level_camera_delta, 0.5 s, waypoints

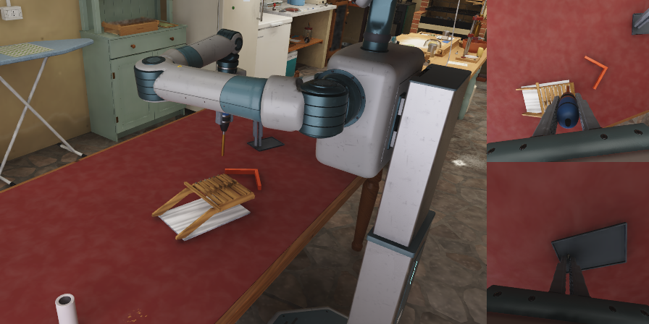R 117 816 1765, 6 94 -33, 99 0 17, 8. L -30 538 1348, -1 100 1, 77 0 64, 36. Camera 1594, 3 46 89, 100 -6 0

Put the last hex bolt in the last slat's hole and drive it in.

R499504499500500500503 L500499500500500500464
